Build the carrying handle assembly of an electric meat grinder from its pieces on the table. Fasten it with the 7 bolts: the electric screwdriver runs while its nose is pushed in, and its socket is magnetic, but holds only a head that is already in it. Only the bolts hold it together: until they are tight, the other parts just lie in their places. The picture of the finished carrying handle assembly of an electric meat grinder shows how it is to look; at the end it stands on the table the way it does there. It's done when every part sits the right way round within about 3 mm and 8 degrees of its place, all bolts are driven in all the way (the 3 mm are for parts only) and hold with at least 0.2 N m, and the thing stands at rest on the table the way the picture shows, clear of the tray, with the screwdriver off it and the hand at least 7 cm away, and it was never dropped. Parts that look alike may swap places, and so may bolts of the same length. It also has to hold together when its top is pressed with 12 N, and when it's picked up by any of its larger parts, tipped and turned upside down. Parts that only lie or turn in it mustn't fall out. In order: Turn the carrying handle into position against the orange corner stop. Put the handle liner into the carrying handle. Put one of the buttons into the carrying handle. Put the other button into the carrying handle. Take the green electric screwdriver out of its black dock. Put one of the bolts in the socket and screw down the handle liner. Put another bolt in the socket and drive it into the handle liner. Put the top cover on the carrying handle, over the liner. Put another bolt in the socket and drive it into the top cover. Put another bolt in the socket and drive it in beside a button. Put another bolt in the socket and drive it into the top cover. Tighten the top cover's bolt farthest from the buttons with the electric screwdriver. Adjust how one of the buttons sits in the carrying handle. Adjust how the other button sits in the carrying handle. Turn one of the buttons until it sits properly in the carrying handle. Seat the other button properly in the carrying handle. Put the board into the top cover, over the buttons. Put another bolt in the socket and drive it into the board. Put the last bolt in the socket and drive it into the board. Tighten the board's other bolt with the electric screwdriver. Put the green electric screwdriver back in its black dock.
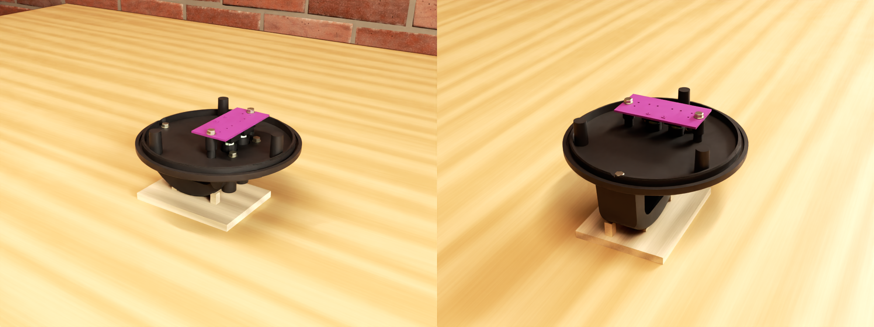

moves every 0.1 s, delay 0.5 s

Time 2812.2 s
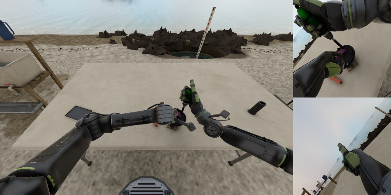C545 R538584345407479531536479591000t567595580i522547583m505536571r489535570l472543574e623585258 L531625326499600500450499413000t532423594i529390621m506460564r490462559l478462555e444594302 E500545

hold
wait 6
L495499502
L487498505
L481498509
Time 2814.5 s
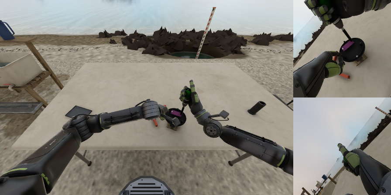C545 R537585346407480531535479591000t567595580i522547583m505536571r489535570l472543574e623585258 L520628333500600500450500413000t532423594i529390621m506460564r490462559l478462555e433595301 E500545

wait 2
R499502499
hold
R499503499
hold
R499503499
R498503499
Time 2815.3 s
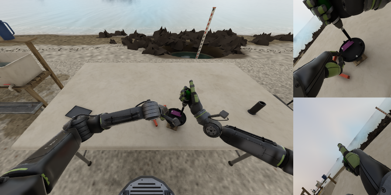C545 R537585346407480531535479591000t567595580i522547583m505536571r489535570l472543574e623585258 L520628333500600500450500413000t532423594i529390621m506460564r490462559l478462555e433595301 E500545

hold
R499503499
hold
hold
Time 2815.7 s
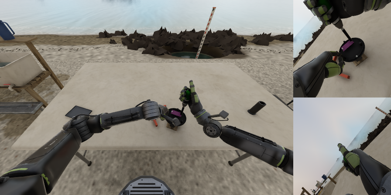C545 R537585346407480531535479591000t567595580i522547583m505536571r489535570l472543574e623585258 L520628333500600500450500413000t532423594i529390621m506460564r490462559l478462555e433595301 E500545

hold
hold
hold
hold
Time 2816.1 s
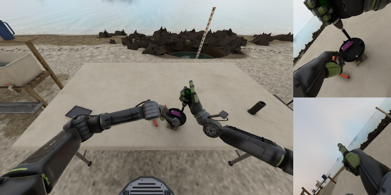C545 R537585346407480531535478591000t567595580i522547583m505536571r489535570l472543574e623585258 L520628333500600500450500413000t532423594i529390621m506460564r490462559l478462555e433595301 E500545

hold
hold
hold
hold
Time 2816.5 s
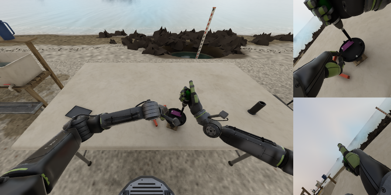C545 R537585346407480531535478591000t567595580i522547583m505536571r489535570l472543574e623585258 L520628333500600500450500413000t532423594i529390621m506460564r490462559l478462555e433595301 E500545

hold
Ri500500499m500502501r500501501
hold
R499503499i500500498m500501497r500501497
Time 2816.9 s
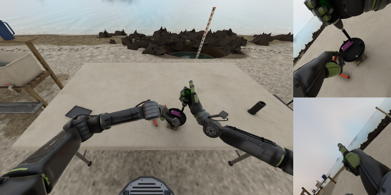C545 R537585346407480531535479591000t567595580i522547583m505536571r489535570l472543574e623585258 L520628333500600500450500413000t532423594i529390621m506460564r490462559l478462555e433595301 E500545

R499503500
R498503500
hold
R499503499
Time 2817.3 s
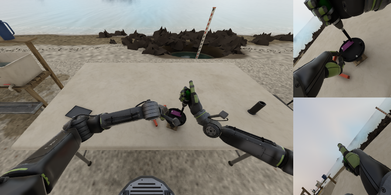C545 R537586346407480531535478591000t567595580i522548583m505537572r489535571l472543574e623585258 L520628333500600500450500413000t532423594i529390621m506460564r490462559l478462555e433595301 E500545

hold
hold
hold
hold
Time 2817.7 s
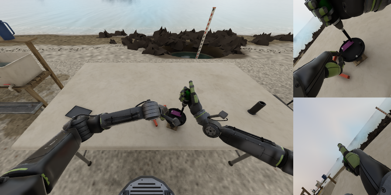C545 R537586346407480531535478591000t567595580i522548583m506536571r489534570l472543574e623585258 L520628333500600500450500413000t532423594i529390621m506460564r490462559l478462555e433595301 E500545

hold
hold
hold
hold
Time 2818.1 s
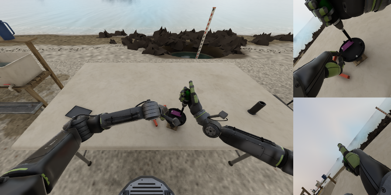C545 R537586346407480531535478591000t567595580i522548583m506536571r489534570l472543574e623585258 L520628333500600500450500413000t532423594i529390621m506460564r490462559l478462555e433595301 E500545

hold
hold
hold
R499503499
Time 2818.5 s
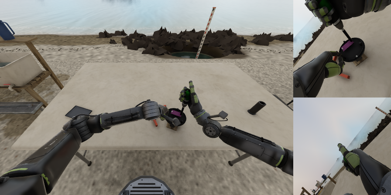C545 R537586346407480531535479591000t567595580i522548583m506536571r489534570l472543574e623585258 L520628333500600500450500413000t532423594i529390621m506460564r490462559l478462555e433595301 E500545

hold
hold
hold
Rr500501498
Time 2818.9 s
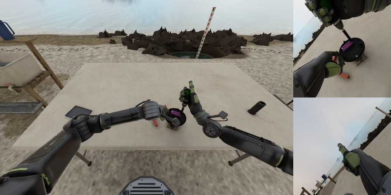C545 R537586346407480531535479591000t567595580i522548583m506536571r489534570l472543574e623585258 L520628333500600500450500413000t532423594i529390621m506460564r490462559l478462555e433595301 E500545

hold
L499499499i500502500
hold
hold
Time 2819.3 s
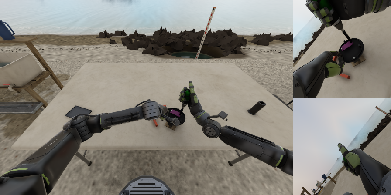C545 R537586346407480531535479591000t567595580i522548583m506537570r489534568l472543574e623586258 L520628333500600500450500413000t532423594i529389621m506460564r490462559l478462555e433595301 E500545

R499502499 Li500502501
hold
Li499503501
Li499502501
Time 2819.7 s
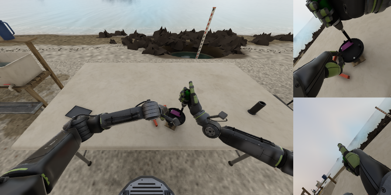C545 R537586346407480531535479591000t567595580i522548583m506537570r489534568l472543574e623586258 L520628333500600500450500413000t532423594i529390621m506460564r490462559l478462555e433595301 E500545

hold
hold
hold
Rm500501501r500501501 L499497499
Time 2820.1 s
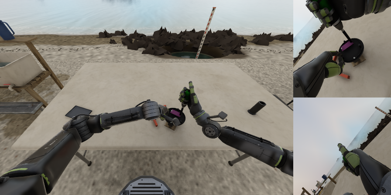C545 R537587346407480531535479591000t567595580i522548582m506537569r489535568l472543574e623586258 L520628333500600500450500413000t532423594i529390621m506460564r490462559l478462555e433595301 E500545

R500500499 L499494499
R500499499m500500499r500500498 L502491498
R500498499 L507490494
R500497499 L514493490i500501501
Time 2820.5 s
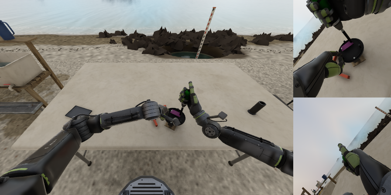C545 R537587346407479531535479591000t566595580i522547582m506537569r489535567l472543574e623586258 L520628333500600500450500413000t532423594i529390621m506460564r490462559l478462555e433595301 E500545

L522496487i501499500
L523501487e522499502
L517504489
L509507493
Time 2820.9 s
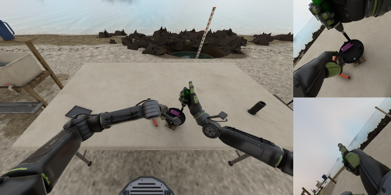C545 R537586346407480531535479591000t566595580i522547582m506537569r489535567l472543574e623586258 L522626332500600500450500413000t532423594i528391622m506460564r490462559l478462555e434594302 E500545

L503510496
L499511497
L498510498
R499497499 L498507498
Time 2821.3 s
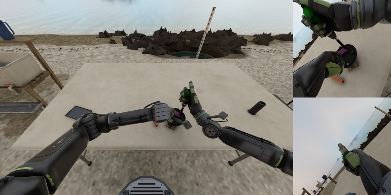C545 R537586345408479531536479591000t566595580i522547582m506537569r489534566l472543573e623586258 L530626328500600500450500413000t532423594i529390622m506460564r490462559l478462555e442594302 E500545

R499496499 L498504498i500499499
R499494499m500500499 L498503498
R499492499 Li499501500
R499491499
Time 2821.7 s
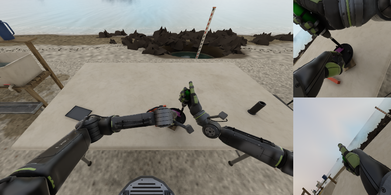C545 R537586345407479531536479591000t566595580i522547582m506537569r489534566l472543573e623586258 L531631326500600500450500413000t532423594i529390622m506460564r490462559l478462555e443596301 E500545

R499488499 Li499502501
R499487499 Li499503501
R499490499 L499500500
R499494499 L499493500
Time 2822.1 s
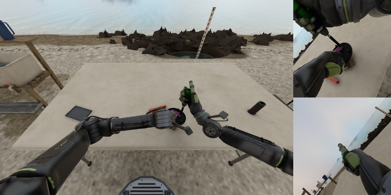C545 R537585345407479531536479591000t566595580i522547582m506536568r489534566l472543573e623585258 L531631326501600500450501413000t532423594i529388620m506460564r490462559l478462555e442597300 E500545

L498482500i499503502
L499474499i500501501
L499476499
L499483499i501499499
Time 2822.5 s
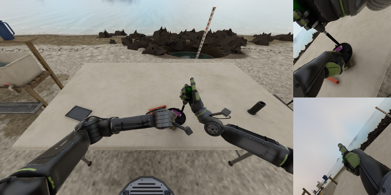C545 R537581345407479531536479591000t566595580i522547582m506536568r489534566l472543573e624584258 L531631326501600500450501413000t532423594i529389621m506460564r490462559l478462555e442597300 E500545

hold
hold
hold
hold
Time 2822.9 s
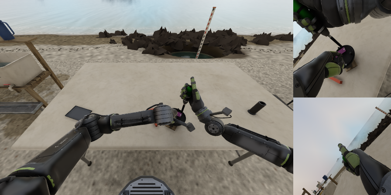C545 R537580345407479531536479591000t566595580i522547582m506536568r489534566l472543573e624584257 L531623326501600500450500413000t532423594i528391622m506460564r490462559l478462555e444594302 E500545

hold
hold
hold
L499498499
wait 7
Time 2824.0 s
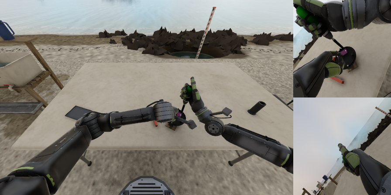C545 R537580345407479531536479591000t566595580i522547582m506536568r489534566l472543573e624584257 L531621326500600500450500413000t532422594i529390621m506460564r490462559l478462555e444593303 E500545

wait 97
R497498499500498500500 L500497499500498500500
R495497500500496500500 L502495498499495499500
R490495502500491500500 L505495497498488496500
R484492503501486500500 L508498496498480493500e516506496
R480492504501483500500 L510501495498474492500e520505496
R479494505500483500500 L511502494498471491500e521498500
R484497503500486500500 L512503494499470490500e521490504
R489501501500490499500 L511504494500471490500e521486505
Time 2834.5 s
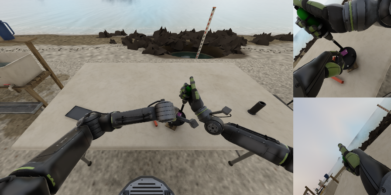C545 R535579346406478525529479593000t566595580i522547582m506536568r489534566l472543573e623584259 L532620326503600498458500409000t532422594i529390621m506460564r490462559l478462555e447593302 E500545

R494505499500495499500 L509507494501476492500e518489503
R497507498 L506509496501482495500e515493501
R499506499 L503509498500490497500e509495501
R499502500 L501506499
